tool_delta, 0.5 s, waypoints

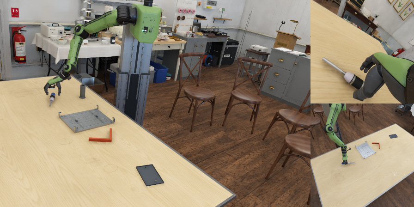R -619 842 1843, -7 100 2, -97 -6 -24, 62, tips 14 6 124, 24 83 125, 6 83 125, -10 40 66. Base. Camera 1657, 6 40 91, 99 -15 0

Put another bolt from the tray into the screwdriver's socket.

R500501492499500500497t500503500i500500500m500500500r500501499 B500500500
